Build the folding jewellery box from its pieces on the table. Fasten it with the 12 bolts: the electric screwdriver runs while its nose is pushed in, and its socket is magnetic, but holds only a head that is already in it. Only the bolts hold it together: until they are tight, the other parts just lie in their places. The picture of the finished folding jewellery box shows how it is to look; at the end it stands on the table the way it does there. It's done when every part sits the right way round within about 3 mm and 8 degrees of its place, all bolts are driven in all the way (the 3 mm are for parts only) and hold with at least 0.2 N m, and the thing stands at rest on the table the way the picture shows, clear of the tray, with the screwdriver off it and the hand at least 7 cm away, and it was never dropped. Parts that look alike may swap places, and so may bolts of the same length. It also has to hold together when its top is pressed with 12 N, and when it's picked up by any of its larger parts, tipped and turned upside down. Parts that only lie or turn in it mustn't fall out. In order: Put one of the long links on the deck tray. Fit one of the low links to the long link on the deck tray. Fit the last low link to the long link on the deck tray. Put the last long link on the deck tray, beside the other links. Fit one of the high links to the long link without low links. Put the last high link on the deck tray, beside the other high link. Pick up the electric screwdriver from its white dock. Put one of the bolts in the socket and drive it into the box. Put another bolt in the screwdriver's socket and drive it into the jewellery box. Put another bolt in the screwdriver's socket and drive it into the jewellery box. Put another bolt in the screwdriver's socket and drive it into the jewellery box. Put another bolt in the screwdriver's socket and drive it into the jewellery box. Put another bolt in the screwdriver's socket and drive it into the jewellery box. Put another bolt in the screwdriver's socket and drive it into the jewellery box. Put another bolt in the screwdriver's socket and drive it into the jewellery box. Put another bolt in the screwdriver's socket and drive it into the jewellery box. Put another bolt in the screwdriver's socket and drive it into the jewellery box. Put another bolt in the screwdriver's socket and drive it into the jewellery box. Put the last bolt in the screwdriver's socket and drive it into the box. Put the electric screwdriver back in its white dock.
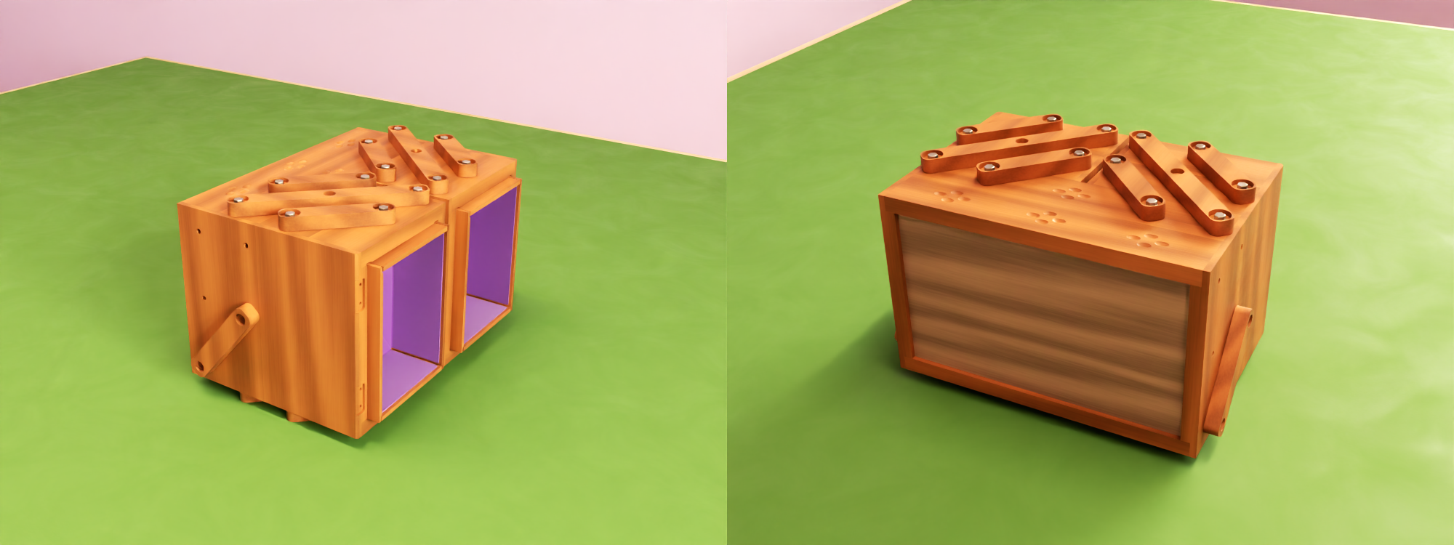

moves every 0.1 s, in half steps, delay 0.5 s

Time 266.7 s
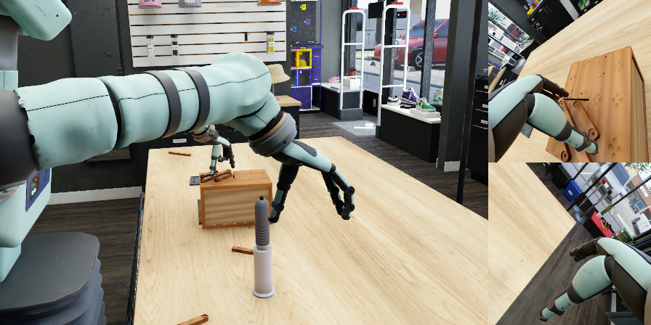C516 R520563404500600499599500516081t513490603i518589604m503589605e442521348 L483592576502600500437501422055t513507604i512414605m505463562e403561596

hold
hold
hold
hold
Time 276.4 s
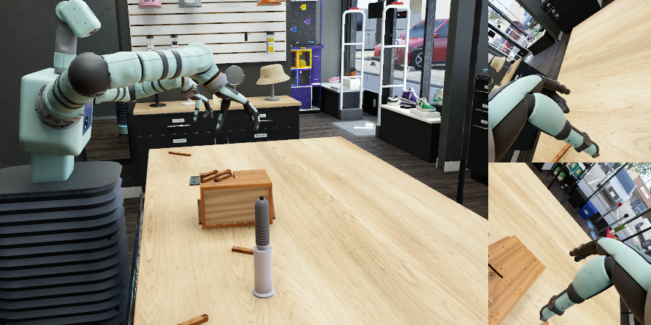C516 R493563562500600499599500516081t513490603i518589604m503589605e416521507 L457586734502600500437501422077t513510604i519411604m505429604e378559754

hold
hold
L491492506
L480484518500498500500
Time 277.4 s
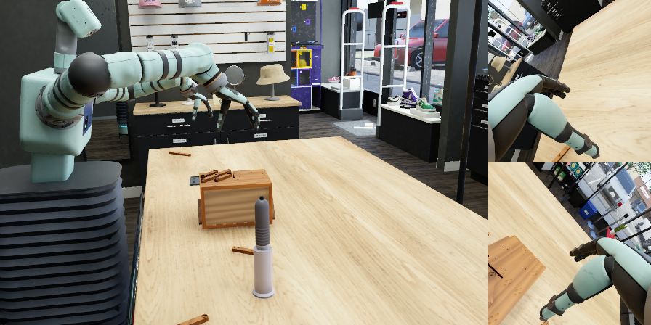C516 R493563562500600499599500516081t513490603i518589604m503589605e416521507 L454584737502600500438501422081t513510603i520411604m506410605e373555756

L441540562502494502500t501480493i500517496m499519496e435542497
L441550562502494502500t499514499i501499498m500504499
L445556560502494502500i501494498m500499500
L448560557502494500500i501492500
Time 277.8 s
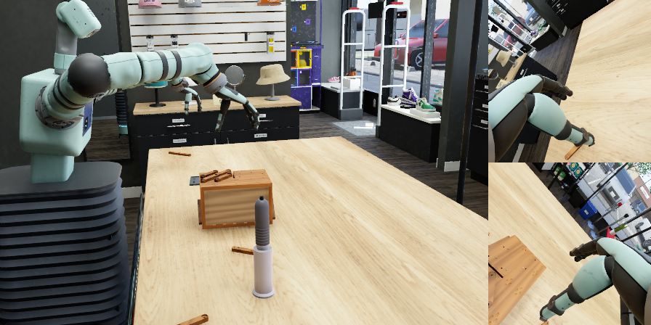C516 R493563562500600500599500516081t513490603i518589604m503589605e416520507 L442581751502600500440501420054t513488607i519424607m506420606e355547759

L449568549502494500500i500497500m500498501
L454570544502496502500
L460574539502496502500
L465578534502496500500
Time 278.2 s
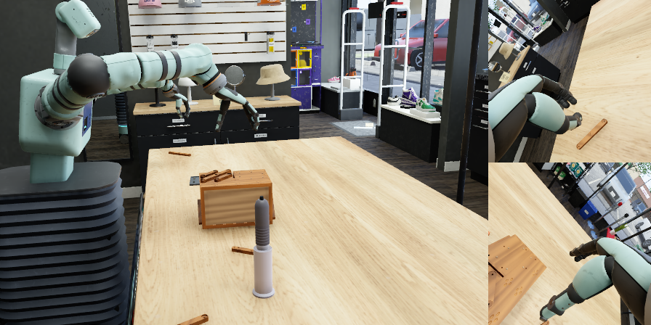C516 R493563562500600499599500516081t513490603i518589604m503589605e416521507 L430591765501600500443500418029t513477604i520436605m505434604e340559757

L469576531502496500500
L474566525500496500500
L478554520500496502500
L483536513
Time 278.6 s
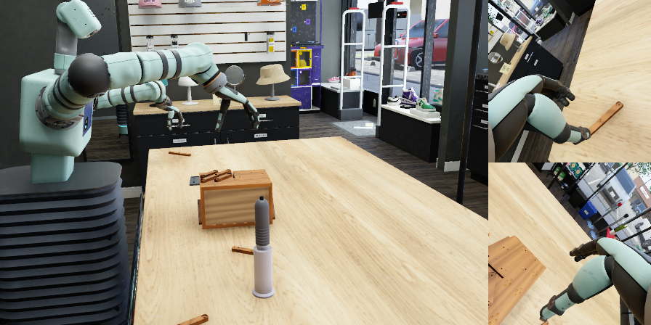C516 R493563562500600499599500516081t513490603i518589604m503589605e416521507 L419606776500600500446500416048t512491604i520430605m505430605e331571752

L491520506
hold
L498498500
hold
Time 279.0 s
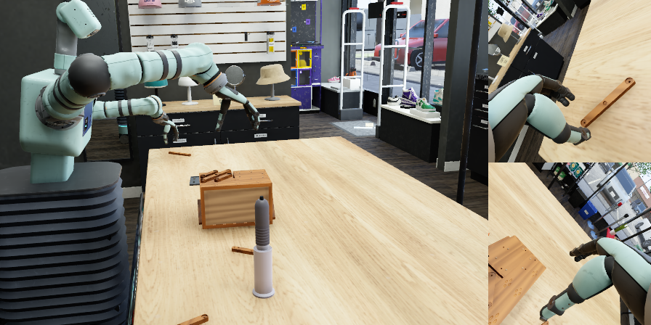C516 R493563562500600499599500516081t513490603i518589604m503589605e416521507 L414621782499600500448500415048t512491604i520430605m505430605e327578749

hold
hold
hold
hold
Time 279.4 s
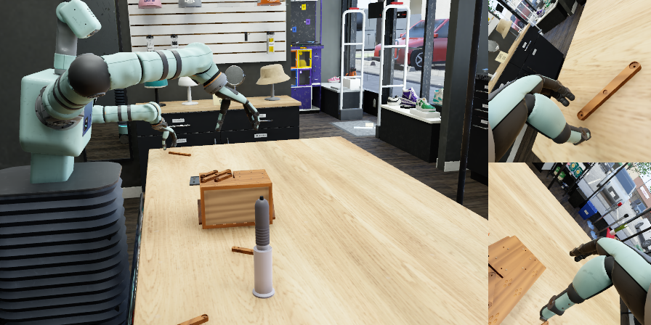C516 R493563562500600499599500516081t513490603i518589604m503589605e416521507 L412627784499600500449500414048t512491604i520430605m505430605e327580747

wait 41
L500498498
L513500496
L527502495
L544506493
L555510489502500498500
L545516489
L528518493
L515514499
L505510505
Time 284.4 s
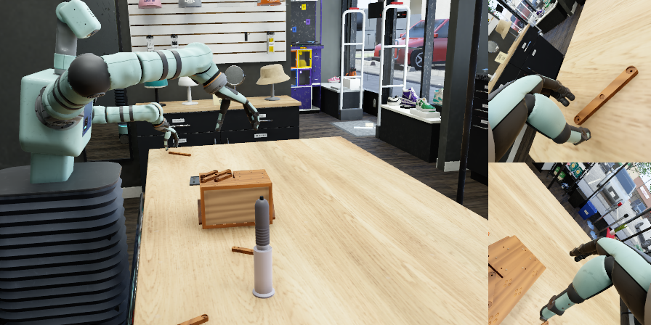C516 R493563562500600499599500516081t513490603i518589604m503589605e416521507 L416628783499600500449500414048t512491604i520430605m505430605e332582748

L505502507
L505496507
L505494507
L505490507
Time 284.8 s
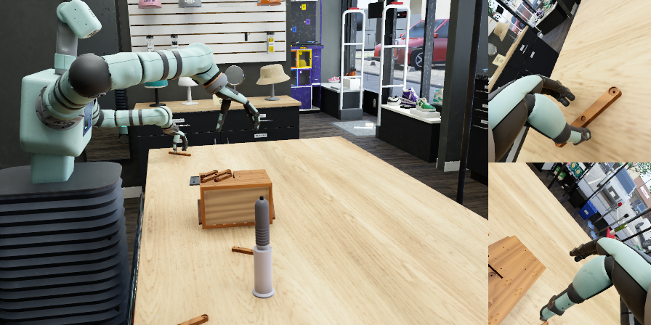C516 R493563562500600499599500516081t513490603i518589604m503589605e416521507 L425632782499600501449500414048t512491604i520430605m505430605e339586748

L503488507
L503488507
L502490509
L504492509
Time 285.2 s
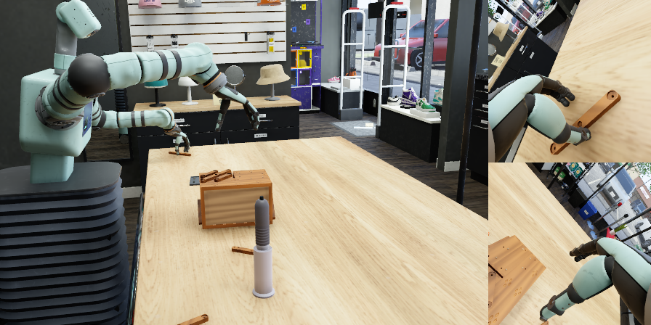C516 R493563562500600499599500516081t513490603i518589604m503589605e416521507 L427633784499600501449501414048t512491604i520430605m505431605e341586748

L504492509
L504490509
L503486505
L500482502
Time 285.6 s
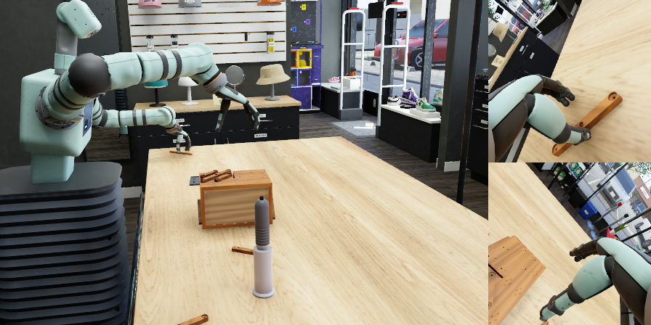C516 R493563562500600499599500516081t513490603i518589604m503589605e416521507 L428631785499600501449501414048t512491604i520430605m505431605e342585749

L482482500
L461486500
L451492500
L449494500
